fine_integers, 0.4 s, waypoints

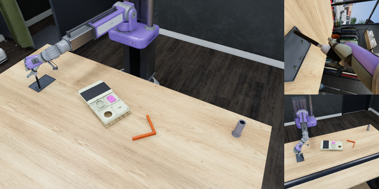R 765 -253 115, -19 -71 -68, 93 -35 10, 0, tips 65 95 79, 21 44 87, 5 37 82, -11 35 78, -27 40 74. Base. Camera 1409 915 1021, -62 -34 -71, -49 87 1
76477,-25271,11455,20624,13708,-8157,0,6528,9531,7893,2136,4441,8687,529,3654,8218,-1092,3531,7833,-2728,3989,7408,0,0,0

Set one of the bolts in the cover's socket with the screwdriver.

71846,-24888,7581,25837,11093,-5932,0,6441,9605,8002,2140,4282,8227,534,3642,7746,-1088,3536,7509,-2715,3929,7246,0,2,0
